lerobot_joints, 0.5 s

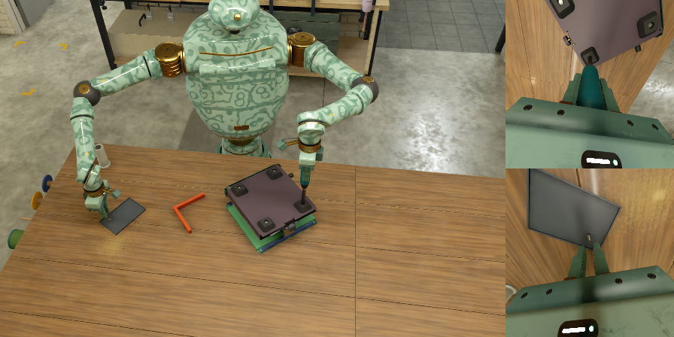R joints 82 73 -102 80 -110 73 -93, 440 -527 46, 0 0 -100, 99 -17 0, 15. L joints 97 37 -81 91 131 -122 -9, 530 190 268, 1 -1 -100, -97 26 -1, 31. Torso joints 312. Base. Camera 1527 -39 1385, -68 4 -73, 9 100 -3
{"right_j1.pos": 81.7, "right_j2.pos": 72.7, "right_j3.pos": -102.3, "right_j4.pos": 79.8, "right_j5.pos": -110.3, "right_j6.pos": 72.8, "right_j7.pos": -93.0, "right_grip.pos": 13, "left_j1.pos": 97.3, "left_j2.pos": 36.7, "left_j3.pos": -80.7, "left_j4.pos": 90.8, "left_j5.pos": 131.3, "left_j6.pos": -122.0, "left_j7.pos": -9.2, "left_grip.pos": 28, "t1.pos": 311.5, "forward.pos": 0.0, "left.pos": 0.0, "turn_left.pos": 0.0}

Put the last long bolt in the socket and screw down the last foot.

{"right_j1.pos": 81.8, "right_j2.pos": 72.6, "right_j3.pos": -102.3, "right_j4.pos": 79.8, "right_j5.pos": -110.3, "right_j6.pos": 72.9, "right_j7.pos": -93.0, "right_grip.pos": 13, "left_j1.pos": 96.7, "left_j2.pos": 36.6, "left_j3.pos": -80.8, "left_j4.pos": 90.7, "left_j5.pos": 130.9, "left_j6.pos": -121.7, "left_j7.pos": -9.4, "left_grip.pos": 19, "t1.pos": 311.3, "forward.pos": 0.0, "left.pos": 0.0, "turn_left.pos": 0.0}
